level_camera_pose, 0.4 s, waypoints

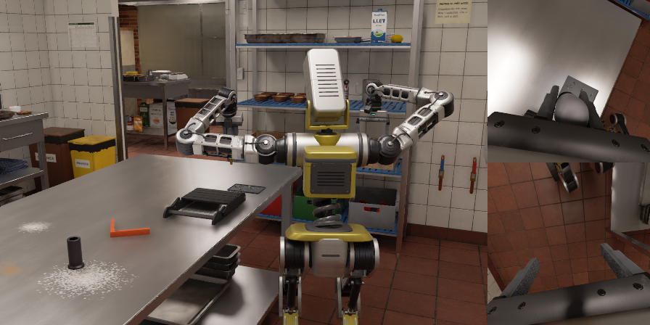R 547 416 2095, 1 100 0, -96 0 29, 105. L -56 415 2135, 6 90 42, 99 0 -15, 34. Base. Camera 653, 0 24 97, 100 1 0
R637604774501600500404500529105 L486604784506590542599500485034 B500500500

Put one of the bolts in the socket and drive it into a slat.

R634604776500600500403500526105 L483603781505591542599500488024 B500500632
